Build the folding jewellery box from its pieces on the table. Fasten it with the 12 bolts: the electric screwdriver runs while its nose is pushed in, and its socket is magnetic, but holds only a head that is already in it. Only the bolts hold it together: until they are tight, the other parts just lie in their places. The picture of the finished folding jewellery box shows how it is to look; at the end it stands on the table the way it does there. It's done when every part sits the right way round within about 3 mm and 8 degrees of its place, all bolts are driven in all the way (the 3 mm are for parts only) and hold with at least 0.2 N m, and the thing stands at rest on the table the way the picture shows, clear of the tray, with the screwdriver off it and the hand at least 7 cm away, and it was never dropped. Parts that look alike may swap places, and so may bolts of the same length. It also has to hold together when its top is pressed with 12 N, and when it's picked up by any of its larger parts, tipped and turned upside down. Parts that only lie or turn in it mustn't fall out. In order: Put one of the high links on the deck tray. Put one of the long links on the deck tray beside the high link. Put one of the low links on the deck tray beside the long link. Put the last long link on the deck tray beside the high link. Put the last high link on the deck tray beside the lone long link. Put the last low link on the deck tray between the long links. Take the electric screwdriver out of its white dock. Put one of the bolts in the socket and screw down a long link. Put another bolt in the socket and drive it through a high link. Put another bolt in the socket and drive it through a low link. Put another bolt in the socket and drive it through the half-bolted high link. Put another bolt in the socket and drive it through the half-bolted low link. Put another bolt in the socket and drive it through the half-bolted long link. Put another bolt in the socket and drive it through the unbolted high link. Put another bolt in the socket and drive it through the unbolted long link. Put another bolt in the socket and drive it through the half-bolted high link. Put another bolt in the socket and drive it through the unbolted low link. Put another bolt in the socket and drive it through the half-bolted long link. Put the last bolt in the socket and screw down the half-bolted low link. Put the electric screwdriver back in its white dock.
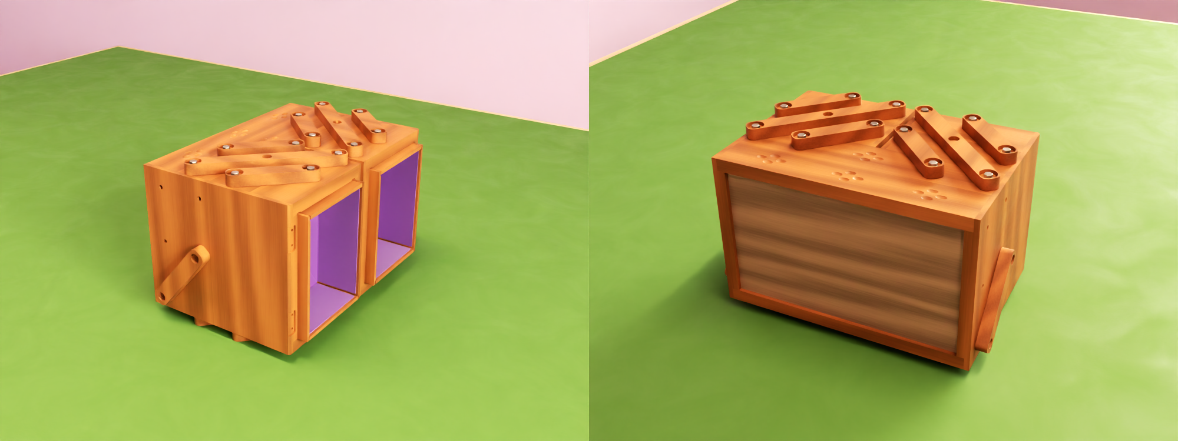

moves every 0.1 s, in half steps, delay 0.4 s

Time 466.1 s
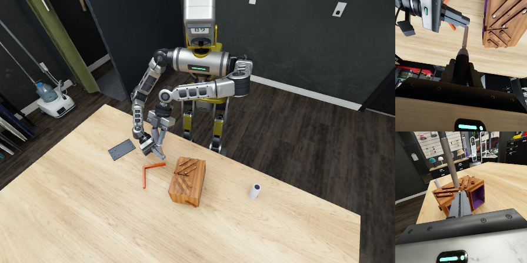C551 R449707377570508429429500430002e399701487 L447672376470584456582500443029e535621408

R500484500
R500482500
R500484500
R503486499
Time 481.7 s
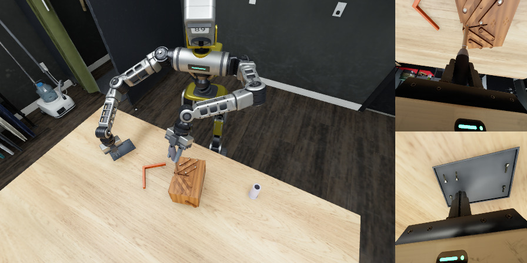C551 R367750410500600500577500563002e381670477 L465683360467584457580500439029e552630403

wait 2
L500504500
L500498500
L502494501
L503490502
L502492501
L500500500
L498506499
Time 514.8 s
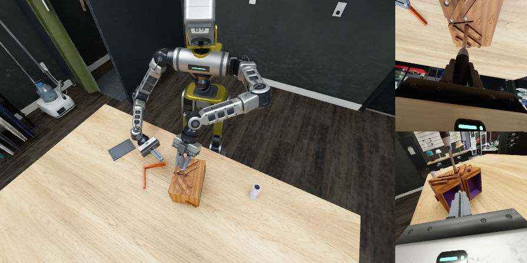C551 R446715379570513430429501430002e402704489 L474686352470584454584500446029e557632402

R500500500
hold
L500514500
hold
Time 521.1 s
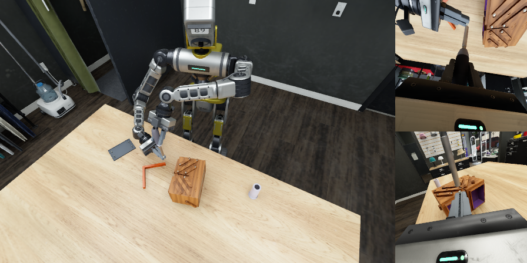C551 R449708377570509429429500430002e402704488 L447672375469584455582500443029e536622407

R499484502
R499488502
R500484500
R501482498
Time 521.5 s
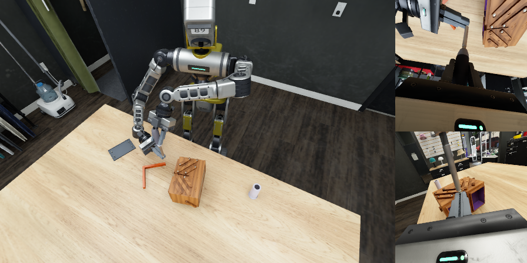C551 R449705377570509429429500430002e401703487 L447672375469584455582500443029e536622407

R501484498
R500486500
hold
hold
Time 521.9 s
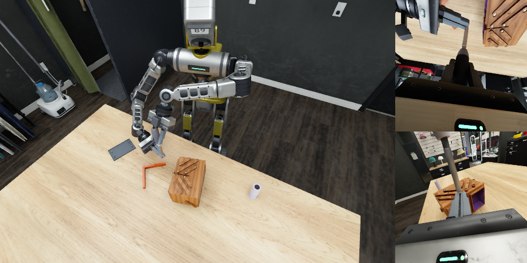C551 R449704377570510429429500430002e399702487 L447671375468584455582500443029e536622407

R502498501
R503504499
R503506499
R500506500
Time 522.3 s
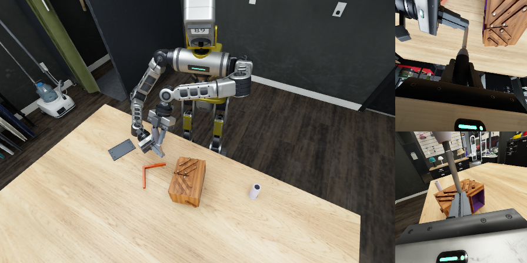C551 R449702377570509429429500430002e398701487 L447670375469584455582500443029e536622407

hold
hold
hold
hold
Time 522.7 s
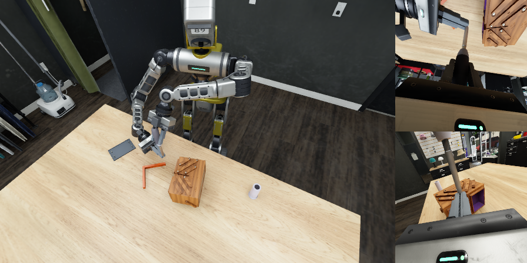C551 R449703377570509429429500430001e399702487 L448671375469584455582500443029e536622407

hold
hold
hold
hold
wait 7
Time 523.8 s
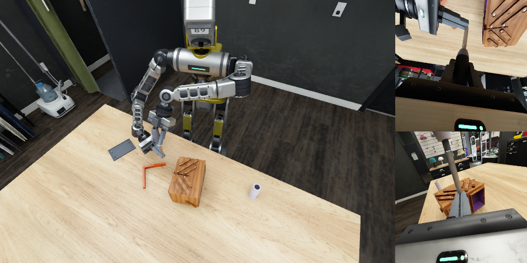C551 R449704377570509429429500429001e400702487 L447671375469584455582500443029e536622407

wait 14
R500500500498500499514
R500500500498500499512
hold
L500498500500500500500
R502502501
hold
R499504502 L500496500
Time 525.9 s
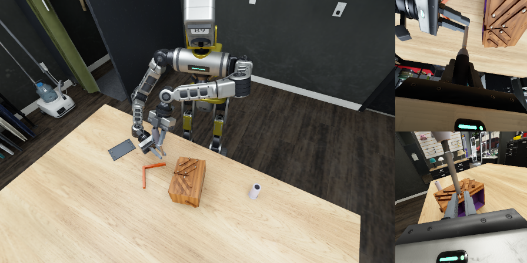C551 R449704377570508429429500429014e400702487 L447672375469584455582500443029e536622407

R491506511 L500488500
R480508521503500499500 L501478498
R463510534515502495500 L510472487
R451514543532504489500 L524474472
R448516543549508481500 L539488451500502500500
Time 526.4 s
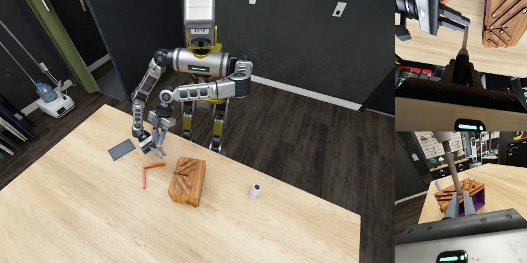C551 R449704377570508429429500429013e400702487 L447672375469584455582500443029e536622407

R455518540559512475504 L548504436
R459516536564514475500 L549522434500502500500
R459514534566518477500 L546532439
R457516532565524478497 L537540454499502502500
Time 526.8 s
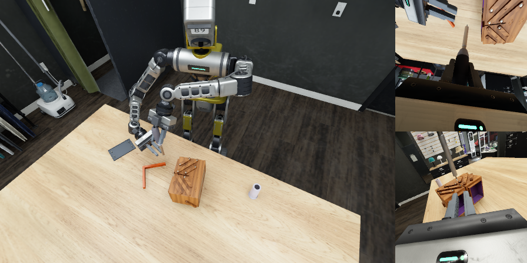C551 R442706384570514429428511431013e394699494 L450667372469584455582500443029e538621407

R457518532563528477500 L525540471
R456518534562530479500 L513534487
R456518534561532481500 L502522497
R456518534558536481500 L500510500
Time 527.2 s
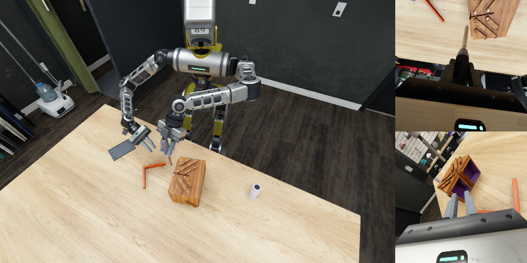C551 R432710392566534433428552455017e382685499 L460671359468584456581500441029e546625404

R456518534558540481500
R456518534556542485505
R454518533555546486500
R456518534554548488497
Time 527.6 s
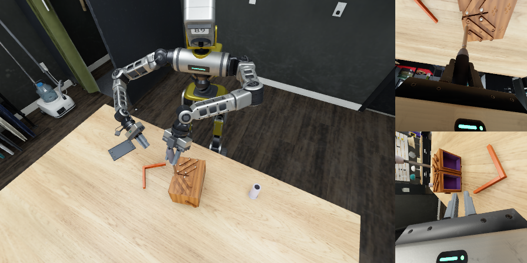C551 R422714399559555440433574502014e376672502 L464678354467584456580500441029e549630403

R454518533552550492500
R454520533548552494500
R453522535545556495500
R455522536544558496500
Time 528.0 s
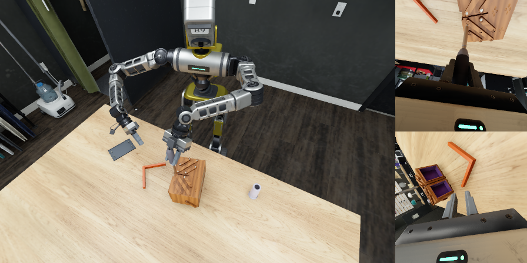C551 R412718406549572450451569552019e374666504 L464679354467584456581500441029e549630403

R458522535542558500500
R457524532540560503504
R457524532537562504500
R457526532534562506500
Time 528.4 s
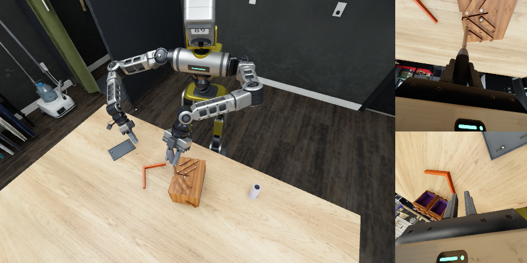C551 R402722414535586463483545588016e373662505 L464679354467584456581500441029e549630403

R460528532532564510497
R461532530530564511500
R462536528527562514500
R469546524520550514500
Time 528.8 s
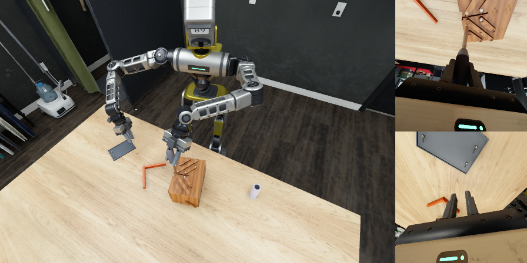C551 R392728421521595478525516595020e373662504 L464679354467584456581500441029e549630403

R477552519513536510500
R488544509506520506500
R498530503502508504500
R502516501
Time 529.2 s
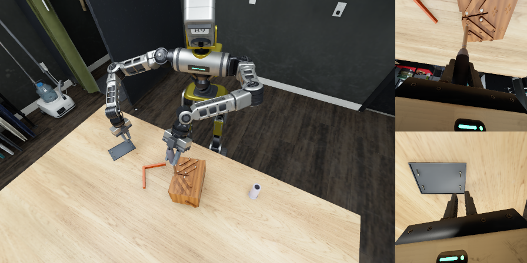C551 R383735428506600494567501575017e374664501 L464679354467584456581500441029e549630403

hold
hold
hold
hold
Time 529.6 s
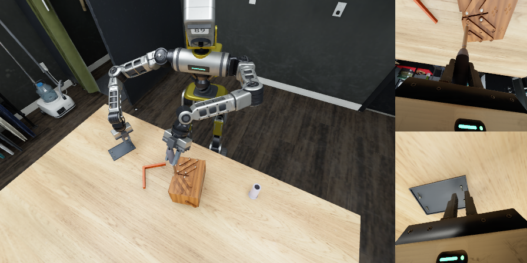C551 R380744430500600500579500561017e375668499 L464679354467584456581500441029e549630403

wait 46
R500500500500500500492
R501502498 L502502501
R503504495 L502506501
R505508491 L502510501
R506512490499500497500 L503512502
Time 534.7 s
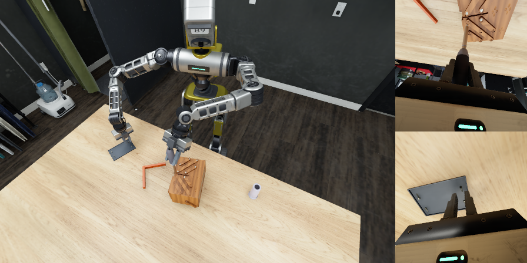C551 R380745430499600500579501561016e375668499 L464679354467584456581500441029e549630403

R508514491 L503512502
R506514494500500500500 L502510501
R501512498 L500508500
R500508500 L498504499
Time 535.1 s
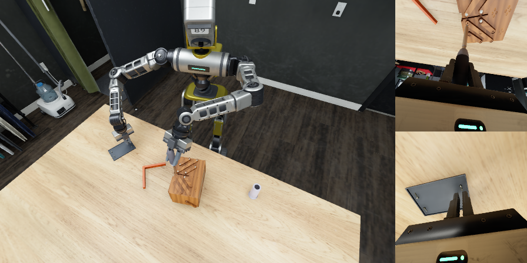C551 R381746429500600500579500561008e375669498 L464680355467584456581500441029e550630403

R501506503 L497504498
R505502503 L496504495
R501500505 L497504493
R498500508
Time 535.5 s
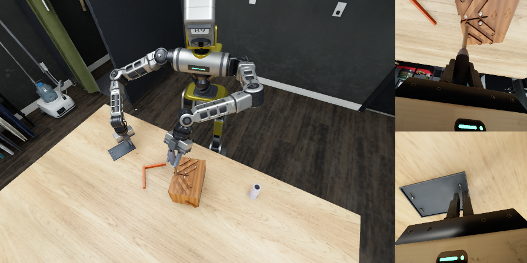C551 R382749428500600500579500561008e376671496 L464682355467583456581500441029e550631403

R494500513
R492500516 L501498503
R494500513 L502502504
R498500508 L503502502
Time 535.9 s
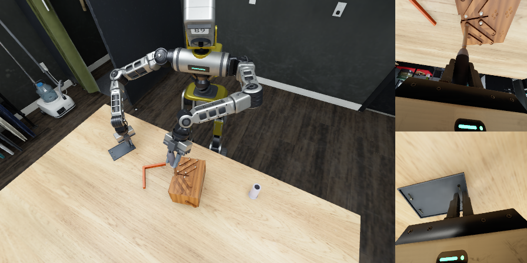C551 R382749429500600499579500561007e376671497 L464684354467584456581500441029e549632403

hold
hold
R500500504503500499503 L500498500498500499500
R500500504503500499503
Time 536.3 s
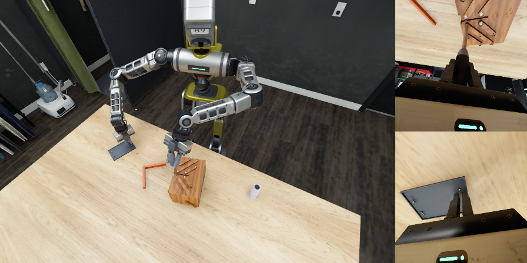C551 R381749430500600499579500561007e376670499 L464684354467584456581500441029e549632403

L502498501
R501500505500500500497 L502498501
hold
hold
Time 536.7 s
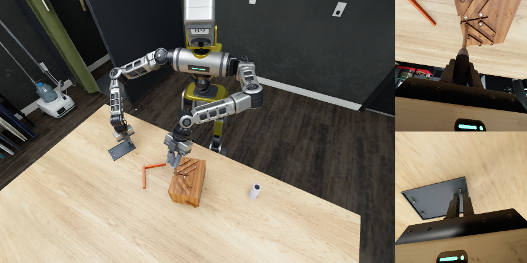C551 R381749430500600499579500561009e375670499 L464684354467584456581500441029e550632403

hold
hold
hold
R498500503
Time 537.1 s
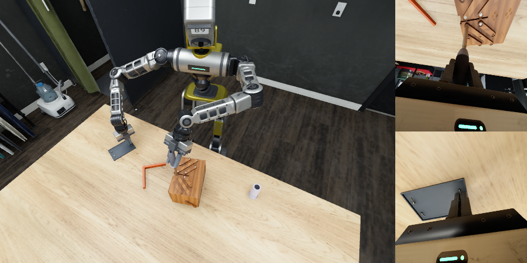C551 R381749431500600499579500561003e375670499 L464684354467583456581500441029e550632403

R494500506
R493500508
R493500508
R497504505
R499508502
R500508500
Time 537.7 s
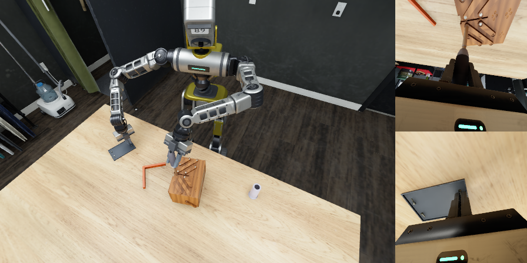C551 R380749432500600499579500561003e375669500 L464684354467584456581500441029e550632403

R500508500500500500495
hold
hold
hold
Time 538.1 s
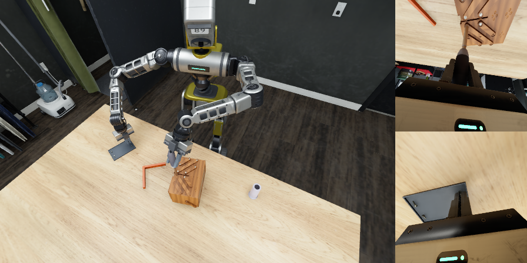C551 R379750433500600499579500561003e375669500 L464684354467583456581500441029e550632403

hold
hold
hold
hold
hold
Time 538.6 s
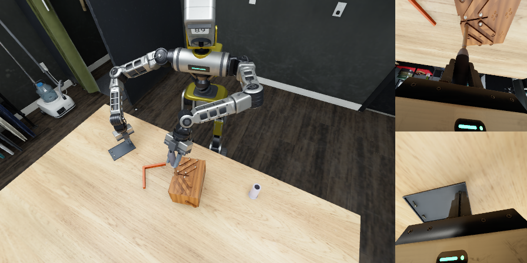C551 R380750433500600499579500561002e375669500 L464684354467583456581500441029e550632403

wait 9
R500506500
R500496500
R503482499500498500500e497486501 L500502500
R513460489496486495500 L500504500
R530448478489470491500 L500508500
R540454468482454487500 L500512500
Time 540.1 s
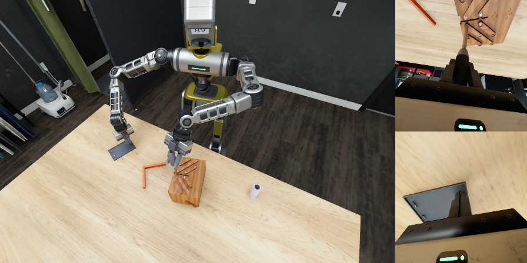C551 R380750433500600499579500561002e375669500 L464684354467583456581500441029e550632403

R543468463478442487500 L503516499
R547478461472436488500 L503516499
R550482460470436489500
R548484459466438491500 L501514498
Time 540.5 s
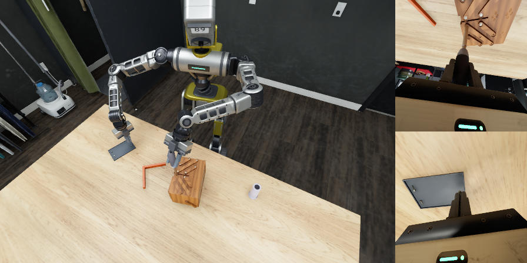C551 R384741429505600494568501573002e374666501 L464684354467583456581500441029e550632402

R548486459464438494500
R546486458462440498500
R546488458459442499500
R547490461457442502500 L500514500
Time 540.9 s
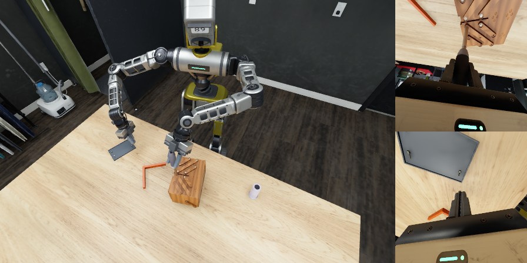C551 R394736421520596479528515595002e374665502 L464685354467583455581501441029e550633402

R548488459455444505500
R548488459452446506500
R545490460451450508500
R545490460449452511500 L501514498
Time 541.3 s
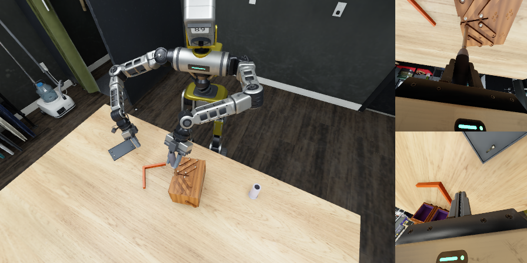C551 R405733412535587464485543589002e375667501 L464685354467583456581501441029e550633402

R544488461446454512500 L503514499
R546488462445456514500
R546488462443460517500 L501514498
R546486462442462519500
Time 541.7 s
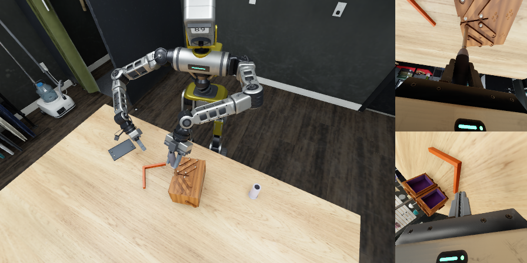C551 R416730403548573451452568555002e377672499 L464686354467583455581500441029e550633402

R546484462439464519500 L500514500
R545484460438468521500
R544484461438472521500
R544482461437476523500 L500514500
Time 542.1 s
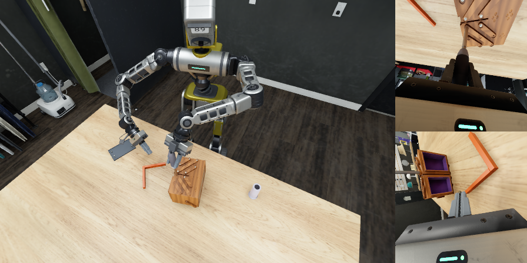C551 R426727395558556441434575505002e380680497 L464686354467583456581501441029e550633402

R543478463434478523500
R541474466433482525500
R540472468436488525500 L501516498
R538462472448492520500
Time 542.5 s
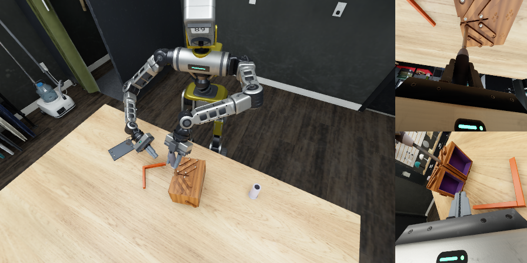C551 R436723387566536434428555458002e388691494 L464686354467583455581500441029e550633402

R532454475460494516500
R519456484476496509500
R509468494491498504500
R501482498
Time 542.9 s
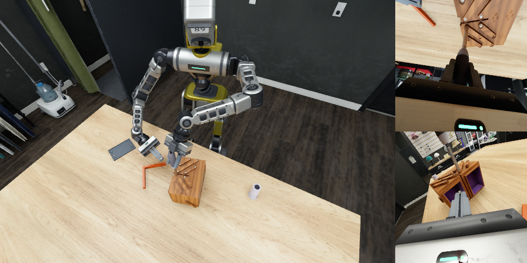C551 R445717380570515430428515432002e400703491 L464686354467583455581500441029e550633402

R500494500
L501514498
hold
L501516498
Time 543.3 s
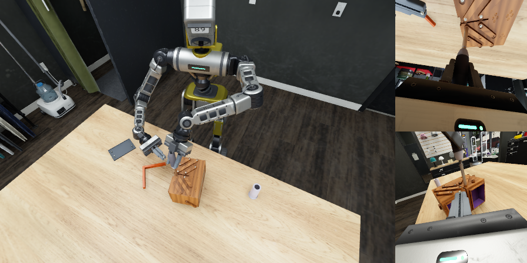C551 R449709378571508430429500429002e404705488 L464686354467583455581500441029e550633402

hold
hold
hold
hold
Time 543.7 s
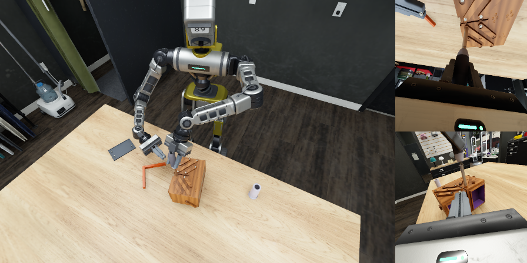C551 R449708378571508430429500429002e403704488 L464686354467583455581500441029e550633402

L502514501
L503516499501502498500
hold
L501516498
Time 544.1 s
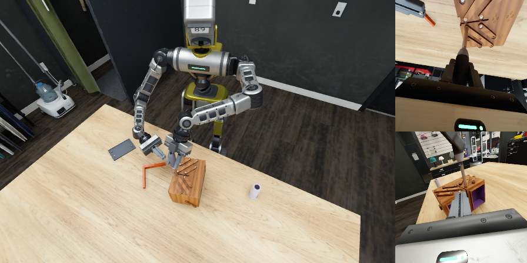C551 R449708378571508430429500429002e403704488 L464687354467583455581500442029e549633402

hold
hold
hold
L502510501501496498500
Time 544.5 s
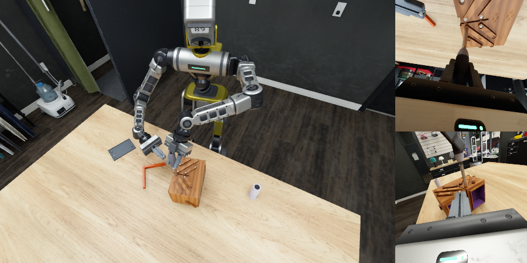C551 R449708378571508430429500429002e403704488 L464687354467583455580500440029e550633402

L502500501501492498500
L502496501
L502496501
L502486501
L502474501
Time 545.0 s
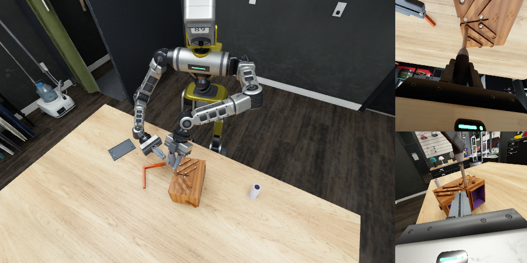C551 R449708378571508430429500429002e403704488 L464686354467583455581500441029e549633402

L494454510
R500500500 L483444520
L470440538
L460442555
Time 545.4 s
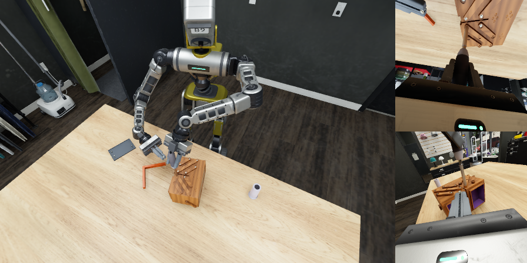C551 R449709377571508430429500429002e403704488 L464685354469584455582500443029e549632402

L452454564
L451470566
L456490558
L464510544500502500500
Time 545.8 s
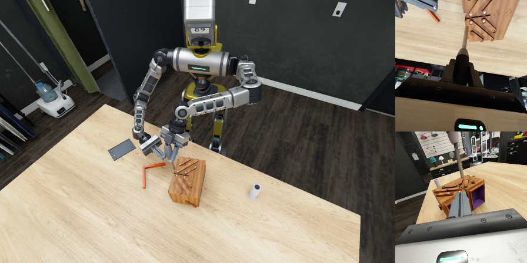C551 R449708377571508430429500429002e403704488 L461674359469584455582500443029e547626404

L478520524
L492520509
L499512502
hold
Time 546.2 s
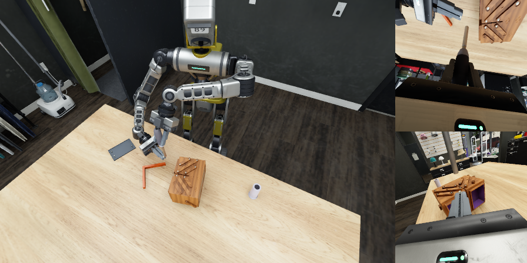C551 R449708377571508430429500429002e403704488 L450667372469584455582500443029e539621407

hold
hold
hold
hold
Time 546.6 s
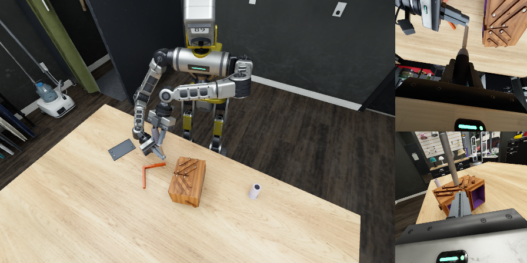C551 R449708377571508430429500429002e403704488 L447671375469584455582500443029e536623407

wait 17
R500496500
R501490498
R501484498
R502480501
R502482501
R500486500
